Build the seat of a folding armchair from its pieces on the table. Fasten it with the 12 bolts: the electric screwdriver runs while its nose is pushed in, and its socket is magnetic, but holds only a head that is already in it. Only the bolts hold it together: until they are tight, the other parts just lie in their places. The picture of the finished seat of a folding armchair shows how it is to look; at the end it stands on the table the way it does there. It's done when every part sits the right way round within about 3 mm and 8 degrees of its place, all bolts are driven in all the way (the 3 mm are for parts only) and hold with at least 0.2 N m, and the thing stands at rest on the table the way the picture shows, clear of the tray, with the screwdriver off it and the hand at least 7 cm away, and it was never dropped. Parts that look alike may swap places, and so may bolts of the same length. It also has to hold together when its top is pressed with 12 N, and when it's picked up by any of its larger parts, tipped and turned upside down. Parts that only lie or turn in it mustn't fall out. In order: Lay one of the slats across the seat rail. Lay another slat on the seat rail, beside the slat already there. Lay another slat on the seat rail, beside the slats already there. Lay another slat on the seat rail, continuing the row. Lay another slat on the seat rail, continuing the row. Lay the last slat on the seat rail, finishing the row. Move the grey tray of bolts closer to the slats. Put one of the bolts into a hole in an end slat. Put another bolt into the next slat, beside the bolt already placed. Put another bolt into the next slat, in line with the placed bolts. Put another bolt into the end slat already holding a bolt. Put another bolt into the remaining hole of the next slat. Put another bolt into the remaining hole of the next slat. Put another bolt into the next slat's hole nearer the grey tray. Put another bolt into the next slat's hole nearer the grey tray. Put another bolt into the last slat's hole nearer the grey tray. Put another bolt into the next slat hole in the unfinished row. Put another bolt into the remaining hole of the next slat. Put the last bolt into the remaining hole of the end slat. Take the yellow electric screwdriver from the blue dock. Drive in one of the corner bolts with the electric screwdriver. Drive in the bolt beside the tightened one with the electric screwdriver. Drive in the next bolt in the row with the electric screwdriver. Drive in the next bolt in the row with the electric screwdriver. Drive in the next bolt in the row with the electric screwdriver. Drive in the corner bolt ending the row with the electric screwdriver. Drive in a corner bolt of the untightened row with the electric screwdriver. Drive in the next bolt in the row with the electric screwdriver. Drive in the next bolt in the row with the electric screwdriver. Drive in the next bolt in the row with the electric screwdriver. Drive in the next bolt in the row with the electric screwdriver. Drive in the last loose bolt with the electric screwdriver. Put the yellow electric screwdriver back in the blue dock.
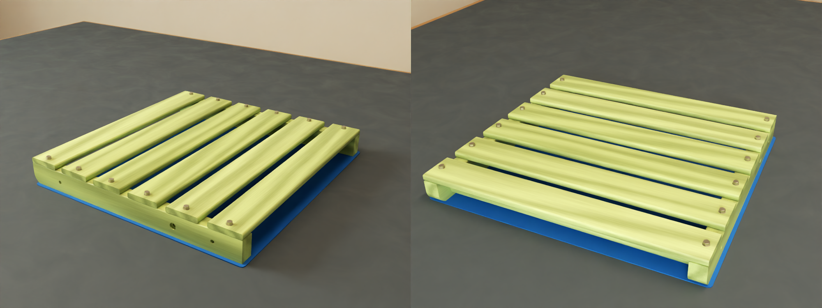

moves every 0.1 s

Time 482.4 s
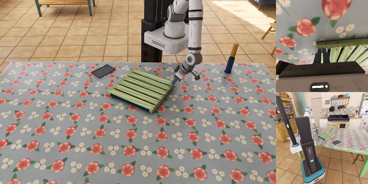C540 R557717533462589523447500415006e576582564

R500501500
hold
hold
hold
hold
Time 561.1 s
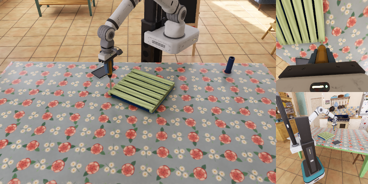C540 R460684518499600500447500415028e516585581

hold
hold
hold
hold
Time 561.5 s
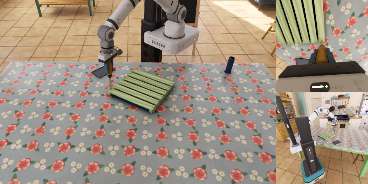C540 R460684518499600500447500415028e516585581

hold
R501507500
hold
hold
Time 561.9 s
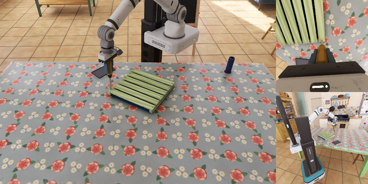C540 R460684518499600500447499415028e516585581

hold
hold
hold
hold
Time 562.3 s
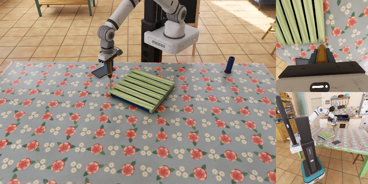C540 R460684518499600500447500415028e516585581

R500507499
hold
hold
R501507500
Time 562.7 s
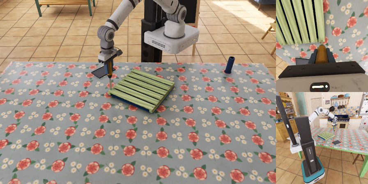C540 R460684518499600501447500415028e516586581

hold
hold
hold
hold
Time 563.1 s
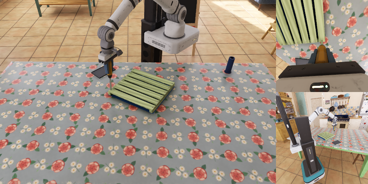C540 R460685518499600500447500415028e516586581

hold
hold
hold
R501507500
